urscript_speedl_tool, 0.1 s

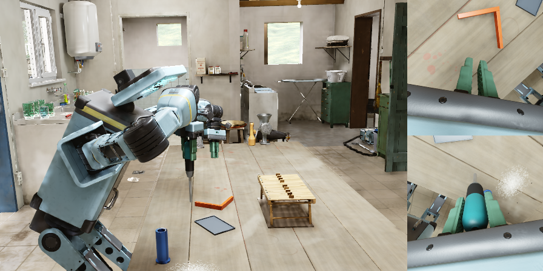R -59 334 1289, 0 100 -1, 65 -1 -76, 31. L 37 457 1758, 0 94 -34, -77 -22 -60, 10. Base. Camera 1416, -1 20 98, 100 3 0

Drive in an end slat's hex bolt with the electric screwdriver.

speedl(in_tool([0.000, 0.000, 0.000, 0.00, 0.00, 0.00]), a=5) # right
rq_move(255) # right
speedl(in_tool([0.000, 0.000, 0.000, 0.00, 0.00, 0.00]), a=5) # left
rq_move(231) # left
set_base([0.131, 0.166, 0.00])
